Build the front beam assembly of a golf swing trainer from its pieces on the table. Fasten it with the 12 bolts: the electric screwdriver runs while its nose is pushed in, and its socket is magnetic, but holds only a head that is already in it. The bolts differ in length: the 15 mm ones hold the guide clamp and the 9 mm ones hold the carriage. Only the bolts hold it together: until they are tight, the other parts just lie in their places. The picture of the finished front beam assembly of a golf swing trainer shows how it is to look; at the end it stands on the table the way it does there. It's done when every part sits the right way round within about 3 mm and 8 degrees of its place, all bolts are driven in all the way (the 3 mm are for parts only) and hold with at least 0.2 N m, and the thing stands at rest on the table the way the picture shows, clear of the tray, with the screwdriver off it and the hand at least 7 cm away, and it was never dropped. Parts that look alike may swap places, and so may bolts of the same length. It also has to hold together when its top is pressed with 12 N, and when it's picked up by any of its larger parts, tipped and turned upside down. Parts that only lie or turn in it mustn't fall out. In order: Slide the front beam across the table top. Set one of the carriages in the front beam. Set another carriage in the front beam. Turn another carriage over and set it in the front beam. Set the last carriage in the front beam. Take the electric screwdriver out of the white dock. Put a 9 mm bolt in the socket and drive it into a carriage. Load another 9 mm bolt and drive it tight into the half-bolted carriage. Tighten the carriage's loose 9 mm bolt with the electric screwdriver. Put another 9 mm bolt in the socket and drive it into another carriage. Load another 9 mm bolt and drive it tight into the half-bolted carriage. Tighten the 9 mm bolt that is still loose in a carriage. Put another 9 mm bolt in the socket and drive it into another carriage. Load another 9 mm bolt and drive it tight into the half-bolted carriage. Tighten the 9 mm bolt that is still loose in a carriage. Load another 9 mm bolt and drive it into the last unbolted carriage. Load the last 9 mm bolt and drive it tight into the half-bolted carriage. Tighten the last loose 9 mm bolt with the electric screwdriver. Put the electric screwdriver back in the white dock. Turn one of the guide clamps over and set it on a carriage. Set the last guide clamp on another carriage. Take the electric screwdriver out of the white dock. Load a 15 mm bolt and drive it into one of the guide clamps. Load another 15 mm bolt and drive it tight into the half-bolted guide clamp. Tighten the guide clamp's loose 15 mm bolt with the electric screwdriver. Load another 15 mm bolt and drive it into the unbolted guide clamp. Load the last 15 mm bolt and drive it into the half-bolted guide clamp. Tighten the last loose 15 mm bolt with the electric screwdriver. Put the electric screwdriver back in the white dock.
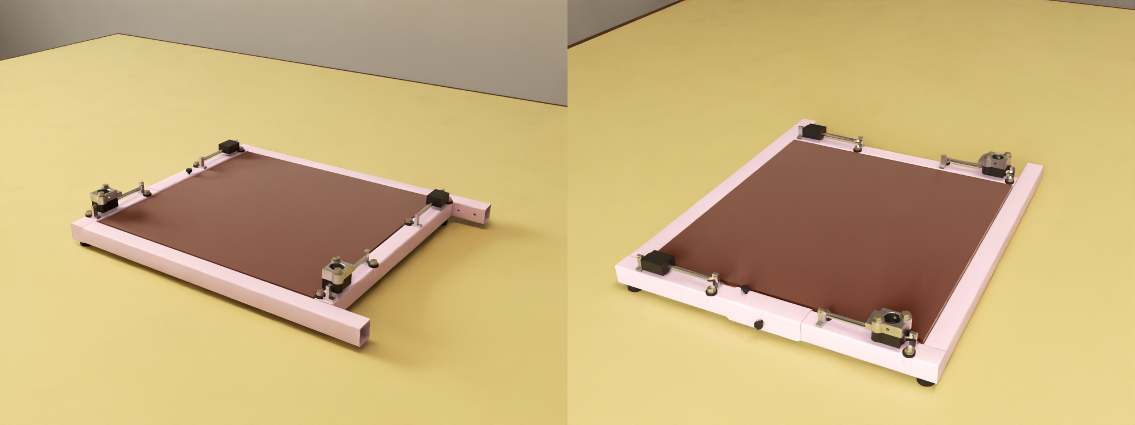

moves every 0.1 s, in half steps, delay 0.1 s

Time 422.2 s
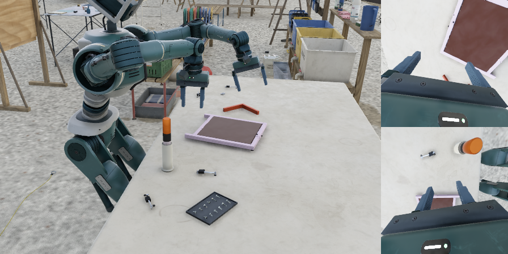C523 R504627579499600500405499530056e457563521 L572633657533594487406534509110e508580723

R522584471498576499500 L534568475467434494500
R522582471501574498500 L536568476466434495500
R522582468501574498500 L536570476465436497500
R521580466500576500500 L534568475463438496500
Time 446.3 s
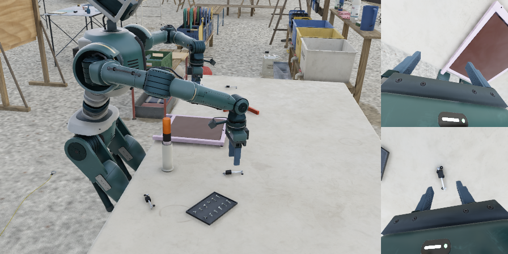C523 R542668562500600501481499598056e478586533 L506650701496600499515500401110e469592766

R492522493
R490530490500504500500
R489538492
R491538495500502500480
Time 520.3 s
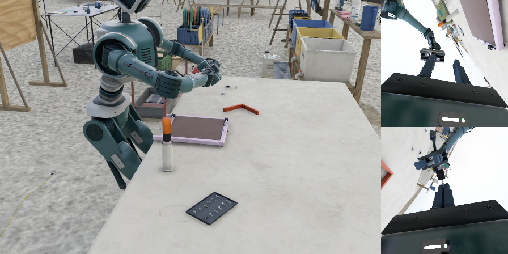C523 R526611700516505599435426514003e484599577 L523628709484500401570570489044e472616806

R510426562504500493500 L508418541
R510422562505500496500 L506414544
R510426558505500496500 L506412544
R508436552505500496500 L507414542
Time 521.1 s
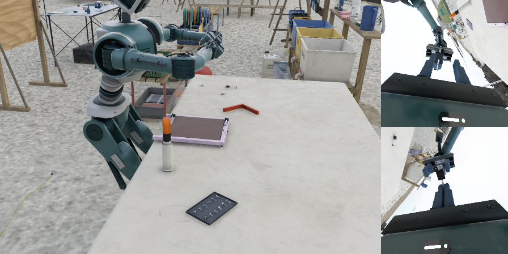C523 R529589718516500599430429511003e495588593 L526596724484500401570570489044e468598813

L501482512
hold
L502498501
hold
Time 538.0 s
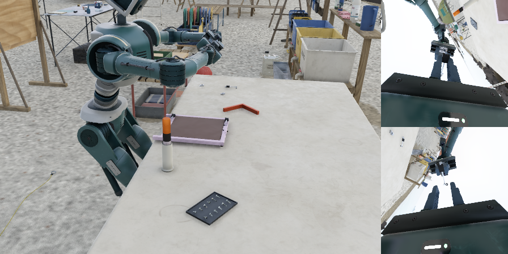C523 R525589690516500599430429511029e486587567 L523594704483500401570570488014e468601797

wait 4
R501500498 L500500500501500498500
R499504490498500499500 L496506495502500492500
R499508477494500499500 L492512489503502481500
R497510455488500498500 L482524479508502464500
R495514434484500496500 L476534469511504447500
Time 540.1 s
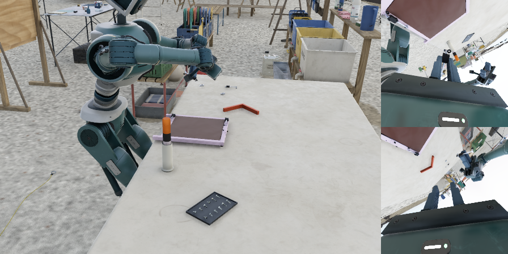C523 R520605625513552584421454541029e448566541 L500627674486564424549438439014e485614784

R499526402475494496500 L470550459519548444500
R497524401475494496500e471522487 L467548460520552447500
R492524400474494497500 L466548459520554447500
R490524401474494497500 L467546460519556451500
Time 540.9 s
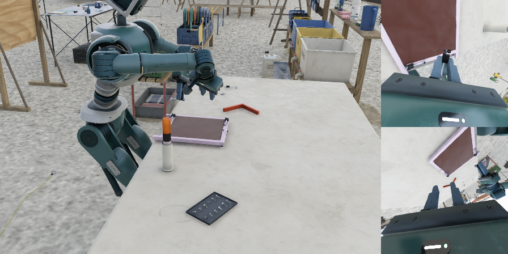C523 R517615582510578562416473547029e437573537 L487648657491590458442461428014e507621750

R492522400476492498500 L468542462523566469500
R490522406476492498500 L469542461524566472500
R478526415474492497500 L469542461524568477500
R460530426473492499500 L470540463522568480500
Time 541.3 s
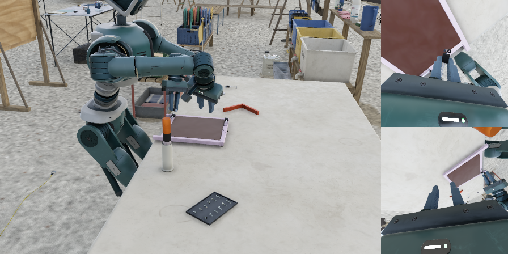C523 R514621562508588547413483546029e434575536 L480657648495598478408487462014e513618727

R443536442475492500500 L471540466522566485500
R431540456477492501500 L471542466523562487500
R422546467477492501500 L474534472520552493500
R421546473477490501500 L482522479515540494500
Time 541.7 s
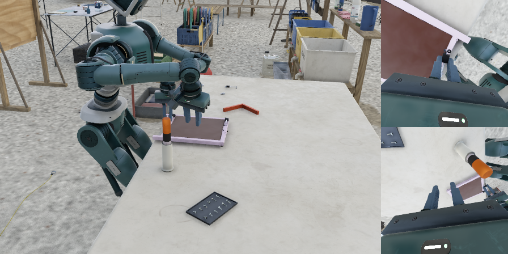C523 R500629551505595531410491544029e422583534 L474665641499600496400499506014e512615709

R420544475476490503500 L491512488508524498500
R419544472476492503500 L494506494503512499500
R419544470476492503500
R419542470478490504500 L500500500500500500500
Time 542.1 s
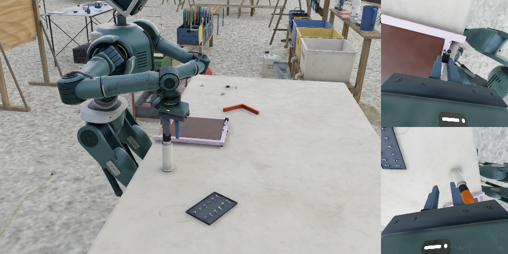C523 R482639546503599514408497539029e406595536 L473667640500600500402500518014e511615704

R423536470480492503500
R432530470482494504500 L500500500
R451522478487494502500
R468514487492496502500
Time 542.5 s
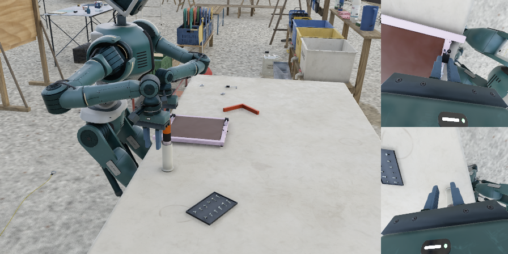C523 R467646539501600501406500533029e394602541 L473667640500600500401500517014e511615704

R485506494
hold
hold
hold
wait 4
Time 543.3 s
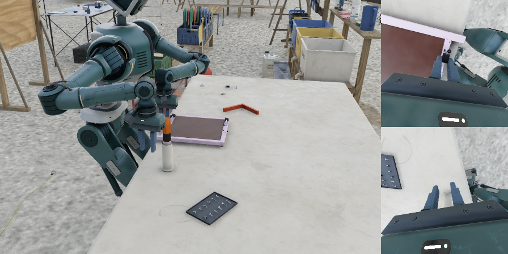C523 R466646539500600500406500533029e392603542 L473667640500600500401500517014e511615704

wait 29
L501502498
L500506496
L498512492
L497518489
L497522489500502500500
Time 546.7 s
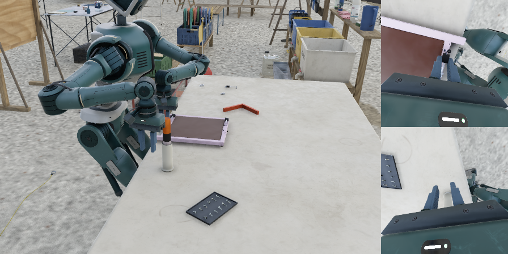C523 R466646539500600500406500533029e392603542 L472670638500600500401500517014e510616703

L497522489
L497518494
L496512498
L500508500
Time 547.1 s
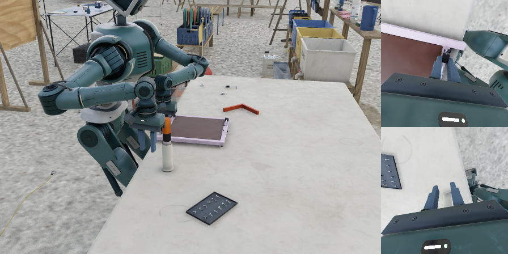C523 R466646539500600500406500533029e392603542 L472674637500600500402500518014e509617702

L500506500
hold
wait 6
L503502499
hold
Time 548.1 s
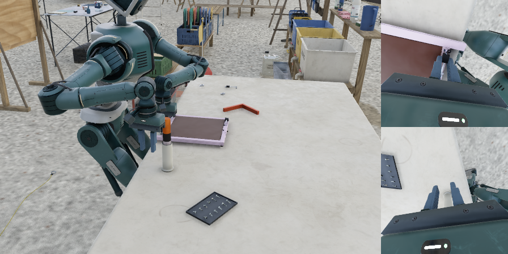C523 R466646539500600500406500533029e392603542 L472674637500600500402500518014e509618702

hold
L500502500
hold
L500502500
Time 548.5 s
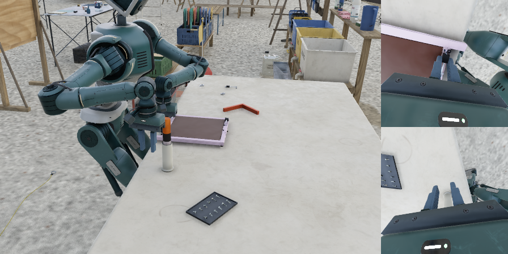C523 R466646539500600500406500533029e392603542 L472675637500600500402500518014e509618702

hold
hold
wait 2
Le503486495
hold
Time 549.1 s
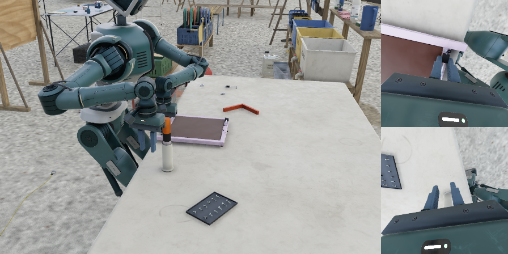C523 R466646539500600500406500533029e392603542 L472675637500600500402500518014e509617702

L500502500
L498502499500500500500
hold
hold
L500504500
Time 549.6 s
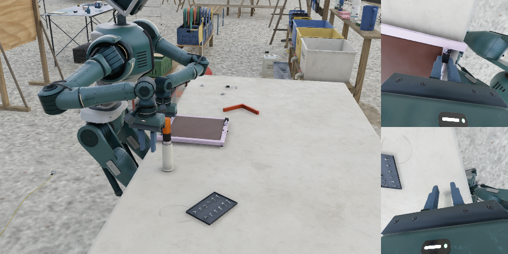C523 R466646539500600500406500533029e392603542 L472675637500600500402500518014e510616701

hold
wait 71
L500502500500500500514
L500502500500500500510
L500502500
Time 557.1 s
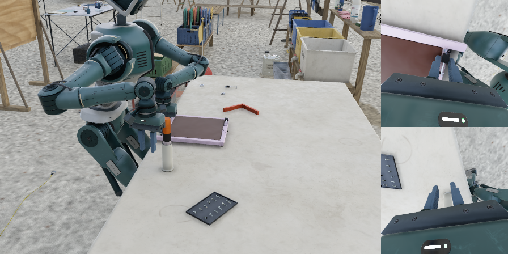C523 R466646539500600500406500533029e392603542 L472675637500600500402500518028e510616702

hold
R500496500 L500498500
R500490500 L500494500
R501476498 L501486498
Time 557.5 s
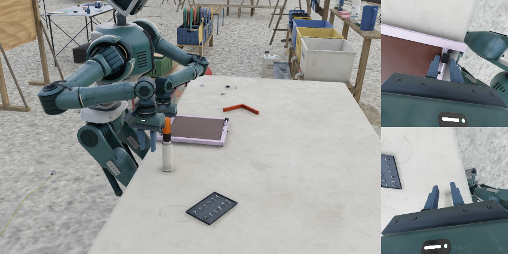C523 R466645539500600500406500533029e392603542 L472675637500600500402500518024e510616702

R501458498 L501476498
R500442500e507478492 L501470498
R497432501e507468492 L500464500e507476492
R497430501 L500464500
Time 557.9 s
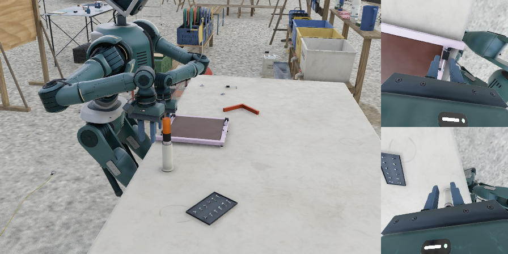C523 R466632539500600500406500533029e393599541 L472667636500600500402500518024e511613701

R502434501e514474491 L500470500
R504450502 L499482502
R502468501 L499490502
R500482500e504488497
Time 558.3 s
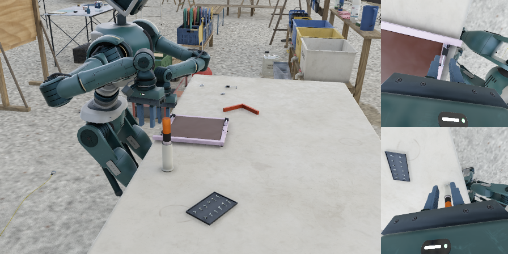C523 R466623539500600500406500533029e396595539 L472664637500600500402500518024e511610700

R500492500
hold
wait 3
B500501500
B500505500
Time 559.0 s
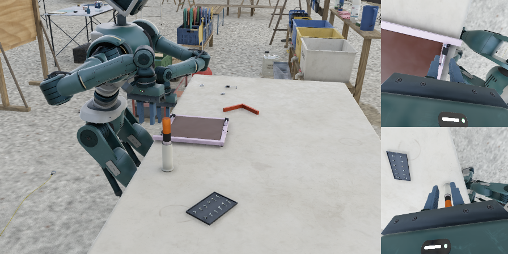C523 R466622539500600500406500533029e396594539 L472664637500600500402500518024e511610700

B500512500
B500521500
B500527500
B500531500
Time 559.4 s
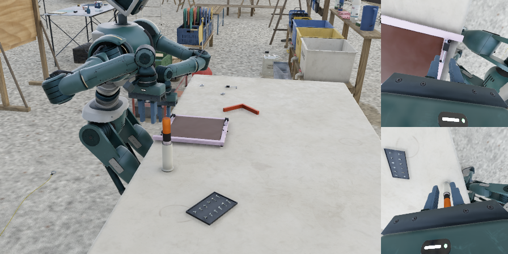C523 R467622547500600500406500533029e397594547 L473664644500600500402500518024e513610708

B500531500
B500529500
L501500498 B500524500
B500517500
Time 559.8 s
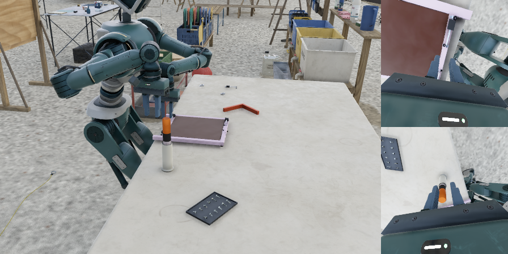C523 R469621558500600500406500533029e399594559 L475664656500600500402500518024e515610720

B500509500
hold
hold
hold
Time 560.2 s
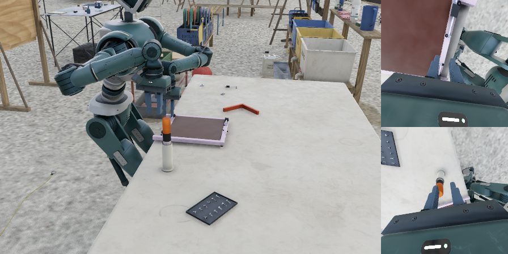C523 R470621562500600500406500533029e400594561 L476664659500600500402500518024e515610723

hold
hold
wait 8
L501500503
L504496509500498500500
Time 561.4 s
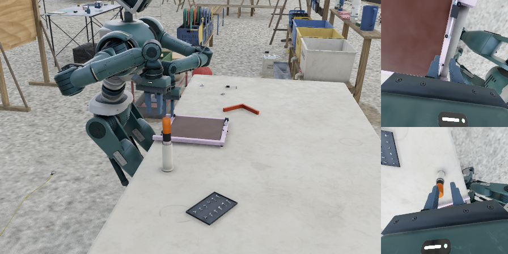C523 R470622561500600500406500533029e400594561 L476664659500600500402500518024e515610723

L509494521500494500532
L519492540500488500500
L532492558500482500500
L542494573500478500500
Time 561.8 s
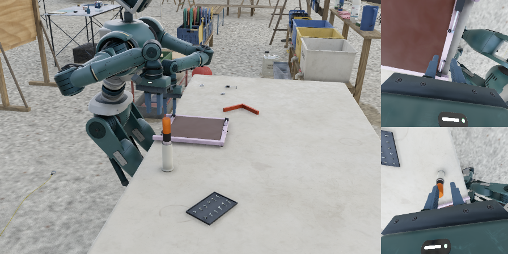C523 R470622561500600500406500533029e400594561 L479663665500600500401500512039e518609732

L545500581500476500500
L545502586502474501500
L545500586502474501500
L545498586500474500500
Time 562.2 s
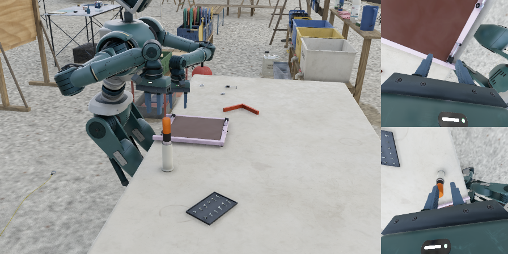C523 R470622561500600500406500533029e400594561 L490662685500600500400500491056e519608754

L545498586500474500500
L545500588502474501500
L545502588503476499500
L545504588503476499500
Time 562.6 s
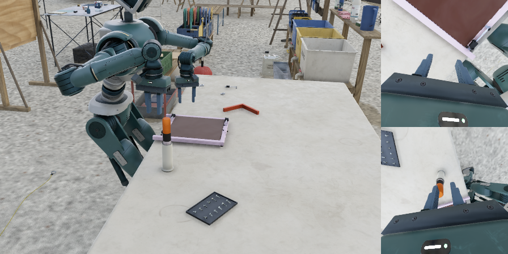C523 R470622561500600500406500533029e400594561 L498662701500600500403500474056e514606778

L543504585500474500500
L543504585500474500500
L542504586500476500500
L545502590502474501500
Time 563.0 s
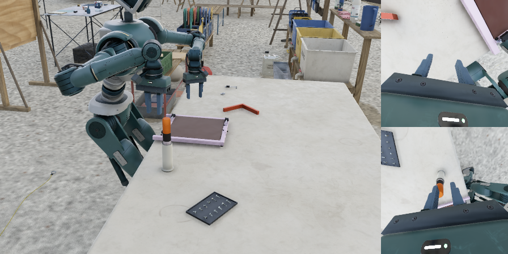C523 R470622561500600500406500533029e400594561 L508663720500600500410500456056e502602797

L545498588502474501500
L548498587501474498500
L547500585501474498500
L550498584500474500500
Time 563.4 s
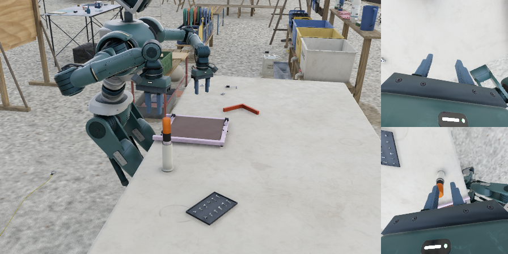C523 R470622561500600500406500533029e400594561 L517663739500600500420500440056e489598810

L552496585500474500500
L549496586502476501500
L549498586503476499500
L548500583501474498500
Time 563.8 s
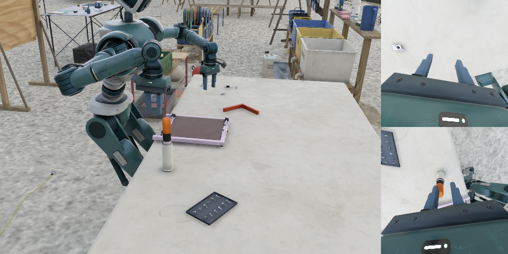C523 R470622561500600500406500533029e400594561 L528662757499600500433500426056e481595816

L548500583500474500500
L548500587500474500500
L548498587501474498500e490488506
L545498588501474498500
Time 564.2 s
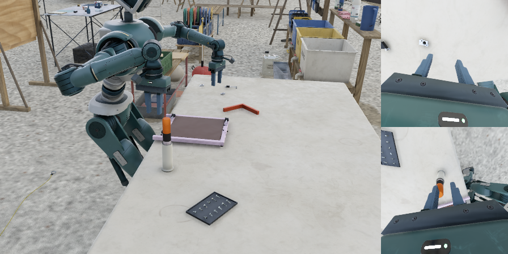C523 R470621561500600500406500533029e400594561 L540662778499600500451500413056e477594818

L546498587500476500500
L545500586500476500500
L545498586503474499500
L543502585503474499500
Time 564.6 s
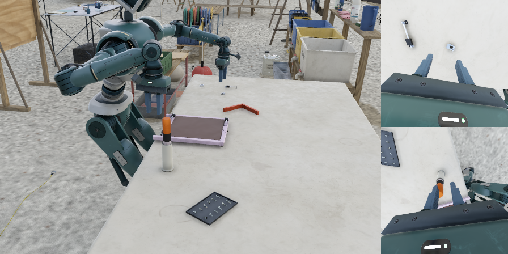C523 R470622561500600500406500533029e400593561 L549662797499600500468500405056e478594817

L540510581500474500500
L537520570500478500500
L533528557501480498500
L523526537503486499500
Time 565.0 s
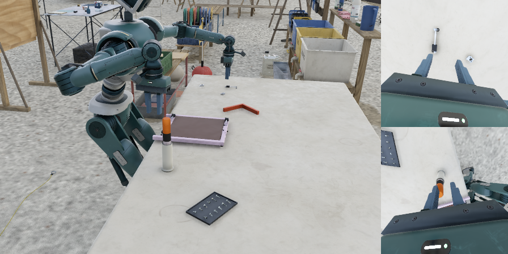C523 R470622561500600500406500533029e400593561 L556665811499600499483499402056e484596814

L512520525503492499500
L505512512
hold
hold
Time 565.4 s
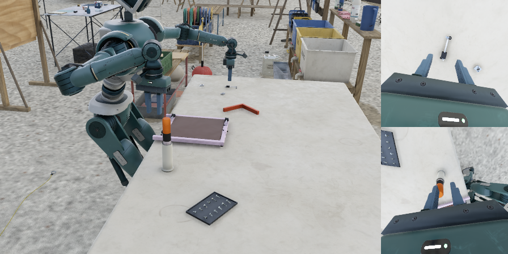C523 R470622561500600500406500533029e400593561 L559668815499600500488500401056e486597812

L500498500500498500500
hold
L500500500
hold
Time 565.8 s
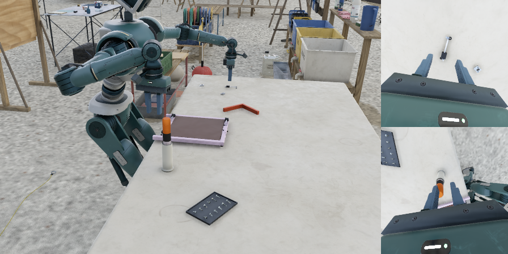C523 R470622561500600500406500533029e400593561 L559668815499600500489500401056e486597812

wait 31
L500506500500502500500
L500516500
L502526501
L501532503
